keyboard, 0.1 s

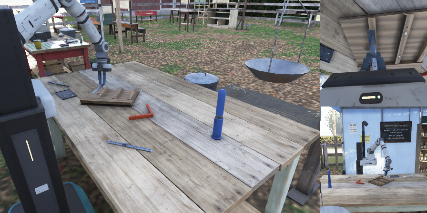R -372 486 1356, -3 97 -24, 99 0 -12, 15. Base. Camera 578, 0 44 90, 100 0 0

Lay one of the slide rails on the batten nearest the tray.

> f2 x15
